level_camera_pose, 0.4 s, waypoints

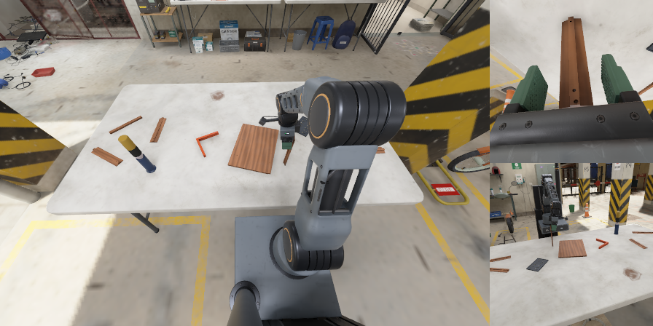R 182 535 474, 18 98 -3, 14 1 99, 70. Base. Camera 710, 0 83 55, 100 0 0
R545634369518598497514501599070 B500500500

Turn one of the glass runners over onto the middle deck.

R548633368488599502514500599070
